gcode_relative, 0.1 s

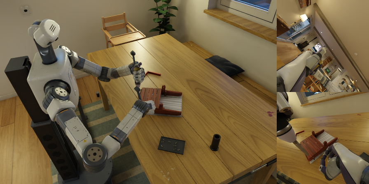R 494 -144 187, -30 66 -69, 95 23 -20, 0, tips 18 41 106, 19 53 107, 7 45 63, -10 43 56, -22 41 50. L 445 -128 414, -70 -67 24, -71 66 -24, 0, tips 67 -95 79, 22 -50 88, 5 -46 83, -11 -42 79, -29 -46 75. Base. Camera 323 -1036 1037, 13 77 -63, 97 -23 -7

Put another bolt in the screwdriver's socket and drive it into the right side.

T1 G91 G1 X-0.1 Y0.2 Z0.4 A0.2 B-0.1 C0.1 S0.0
